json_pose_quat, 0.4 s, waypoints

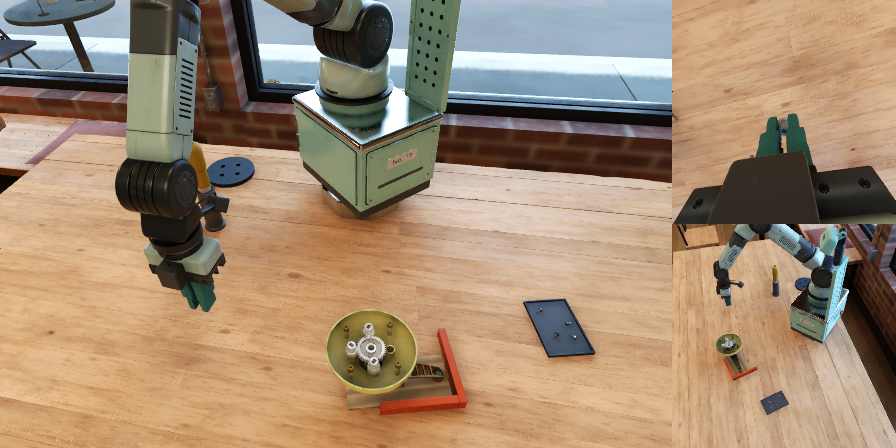R 453 193 125, 0 0 -100, 65 -76 0, 11. Camera 496 680 667, -39 -63 -67, -83 55 -4
{"arm": {"position": [0.453, 0.193, 0.125], "rotation": [0.002, 0.938, 0.347, 0.001], "gripper": 0.011}}

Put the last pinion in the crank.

{"arm": {"position": [0.366, 0.313, 0.164], "rotation": [0.002, 0.917, 0.400, -0.001], "gripper": 0.009}}
